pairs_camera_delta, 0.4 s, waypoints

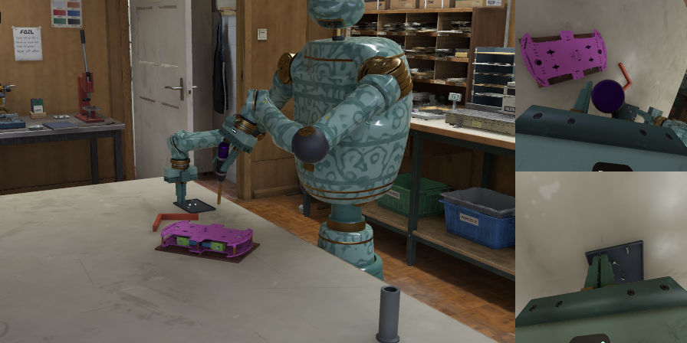R -274 103 2247, -1 97 23, 85 -11 52, 2. L -107 -22 1832, -52 83 20, -61 -52 60, 31. Base. Camera 626, 1 -97 -23

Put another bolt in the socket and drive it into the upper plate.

R: position x=+0 y=-11 z=-2 grip=-2 | L: position x=+0 y=-1 z=+0 rotation rx=+0.0 ry=+0.0 rz=+0.0 grip=-10
